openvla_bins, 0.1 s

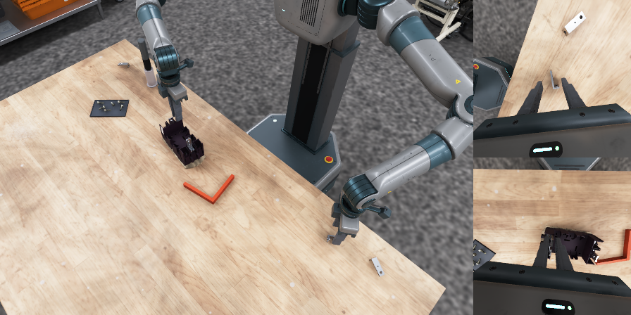R -222 -158 1308, -1 59 81, 59 65 -47, 16. L 318 239 1113, 0 59 81, -19 79 -58, 50. Base. Camera 1083, 0 -59 -81

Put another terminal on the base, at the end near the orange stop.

128 124 122 128 128 128 32 128 130 131 128 127 127 100 128 128 128
